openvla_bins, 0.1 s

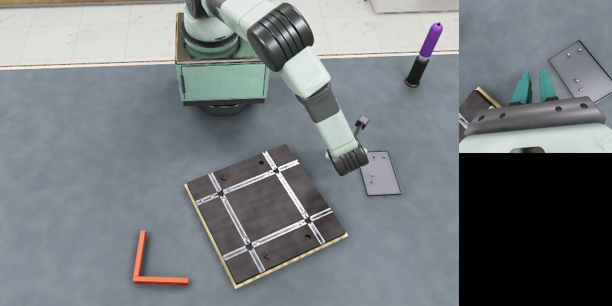R 315 -3 1244, 22 -5 98, 94 27 -20, 20. Camera 1071, 0 -58 -81

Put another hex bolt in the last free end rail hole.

144 124 131 119 121 123 53
